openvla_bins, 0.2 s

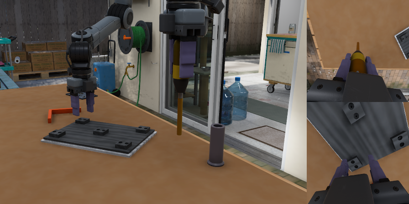R -253 30 1158, -1 97 26, -66 19 -72, 52. L 59 -67 672, -1 97 26, -36 -24 90, 36. Base. Camera 400, 1 -97 -26

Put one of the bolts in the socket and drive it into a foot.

126 120 135 128 128 128 32 128 128 128 128 128 128 70 128 128 128
